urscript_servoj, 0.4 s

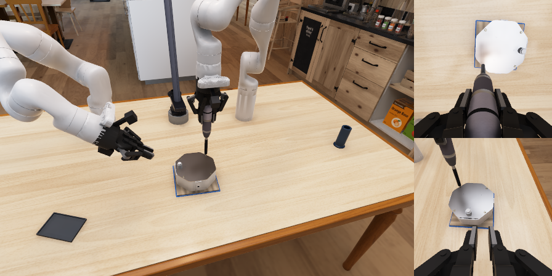R joints -50 44 -58 113 -19 42 104, 446 -180 958, 0 76 -65, 100 -2 -2, 15. L joints 21 23 -31 95 13 66 -54, 366 36 998, 0 0 -100, -4 -100 0, 32. Camera 1028 -170 1438, -76 24 -61, 28 96 2
servoj([-0.8696, 0.7750, -1.0090, 1.9684, -0.3390, 0.7360, 1.8102]) # right
rq_move(210) # right
servoj([0.3734, 0.3977, -0.5452, 1.6601, 0.2206, 1.1445, -0.9378]) # left
rq_move(159) # left

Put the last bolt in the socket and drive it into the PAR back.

servoj([0.3756, 0.4008, -0.5437, 1.6619, 0.2236, 1.1400, -0.9405]) # left
rq_move(188) # left
